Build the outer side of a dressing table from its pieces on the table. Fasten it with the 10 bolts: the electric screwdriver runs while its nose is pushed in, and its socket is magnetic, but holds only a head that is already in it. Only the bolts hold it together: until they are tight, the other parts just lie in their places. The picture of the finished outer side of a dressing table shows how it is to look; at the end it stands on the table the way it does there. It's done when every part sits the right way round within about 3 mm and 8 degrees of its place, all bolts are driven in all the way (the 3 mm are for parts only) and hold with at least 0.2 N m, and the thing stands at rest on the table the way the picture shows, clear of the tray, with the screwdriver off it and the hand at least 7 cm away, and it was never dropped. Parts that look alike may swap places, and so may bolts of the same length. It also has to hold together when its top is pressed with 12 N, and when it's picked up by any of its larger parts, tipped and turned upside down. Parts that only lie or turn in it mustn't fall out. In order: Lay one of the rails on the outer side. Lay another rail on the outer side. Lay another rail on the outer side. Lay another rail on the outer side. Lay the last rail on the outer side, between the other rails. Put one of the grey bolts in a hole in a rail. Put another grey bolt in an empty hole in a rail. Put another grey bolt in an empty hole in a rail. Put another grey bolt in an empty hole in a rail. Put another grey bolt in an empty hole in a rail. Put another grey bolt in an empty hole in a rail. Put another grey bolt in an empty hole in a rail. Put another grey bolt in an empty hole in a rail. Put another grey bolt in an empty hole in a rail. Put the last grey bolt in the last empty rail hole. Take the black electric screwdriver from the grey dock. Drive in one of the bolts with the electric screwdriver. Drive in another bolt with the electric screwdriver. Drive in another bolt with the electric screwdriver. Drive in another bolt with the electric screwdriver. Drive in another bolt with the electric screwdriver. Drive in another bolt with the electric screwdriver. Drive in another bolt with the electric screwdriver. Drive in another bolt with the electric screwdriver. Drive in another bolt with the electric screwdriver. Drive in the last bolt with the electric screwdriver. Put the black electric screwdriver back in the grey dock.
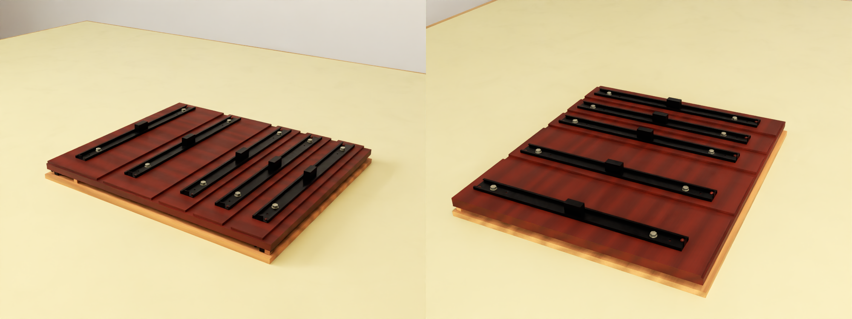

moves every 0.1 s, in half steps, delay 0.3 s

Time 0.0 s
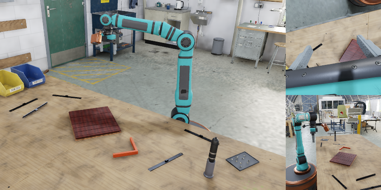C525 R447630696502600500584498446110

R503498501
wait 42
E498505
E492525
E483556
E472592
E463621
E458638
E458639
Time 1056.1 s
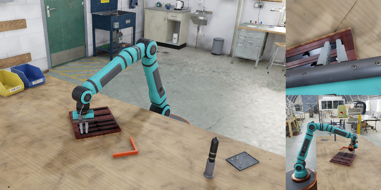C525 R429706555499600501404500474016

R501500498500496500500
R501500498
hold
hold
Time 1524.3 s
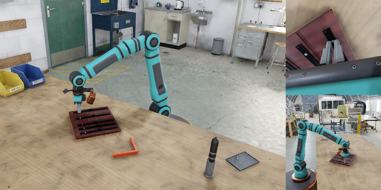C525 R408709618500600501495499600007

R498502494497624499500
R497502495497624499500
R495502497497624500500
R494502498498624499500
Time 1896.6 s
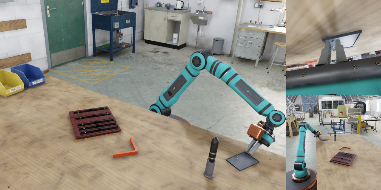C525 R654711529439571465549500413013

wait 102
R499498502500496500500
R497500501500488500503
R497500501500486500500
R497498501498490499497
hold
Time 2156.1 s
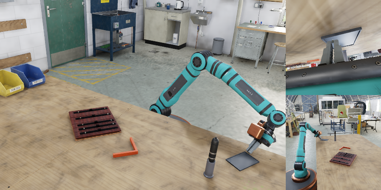C525 R653708529438571467546499411006

R375478531509468489500
R375488531511466488500
R374496530511466488500
R372500531512466489500
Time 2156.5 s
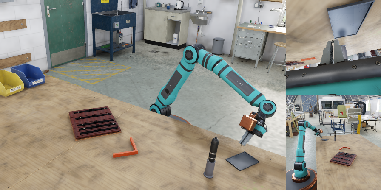C525 R643699531444574463554499416006

R371504533512466490500
R371504534511466492500
R373502537512466492500
R373500539511466491500
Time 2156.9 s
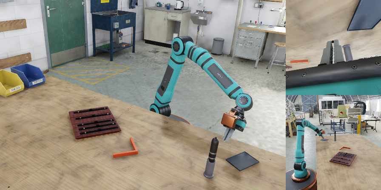C525 R622698536457580458570500429006

R373498539514468492500
R372500537515468493500
R372500534515466494500
R371500534513466495500
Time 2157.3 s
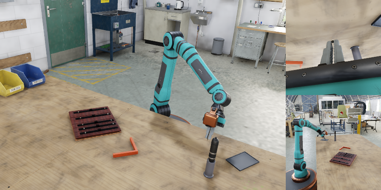C525 R597699542472586458584501446006

R374496536514466496500
R373496538516466498500
R371498538516466499500
R369502535516466500500
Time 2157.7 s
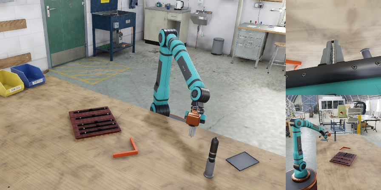C525 R576700548485591462593500464006

R368502534516466499500
R368502534516466499500
R367498533516466502500
R368496532516466503500
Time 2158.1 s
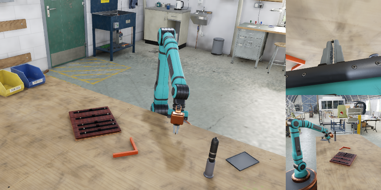C525 R554700554494595468599500484006

R368496535516466504500
R368496538516466505500
R368496538516466505500
R368494535517466507500
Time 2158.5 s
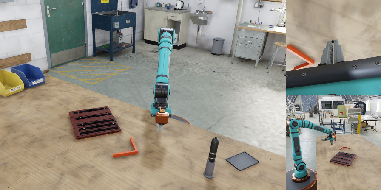C525 R532701559501597477600500504006

R367494533517466507500
R366494532516466508500
R365496532516466509500
R363502531516466510500
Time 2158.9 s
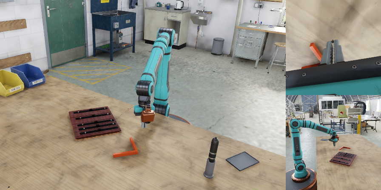C525 R513700564504599485598500522006

R374508532516468509500
R390516531514472509500
R421520524510480507500
R451526515506488506500
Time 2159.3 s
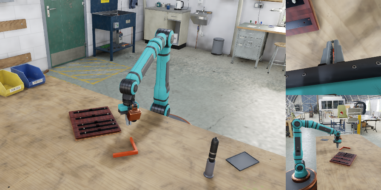C525 R488700570503600495590500543006

R479522508
R492518504
R499512502
R500508500
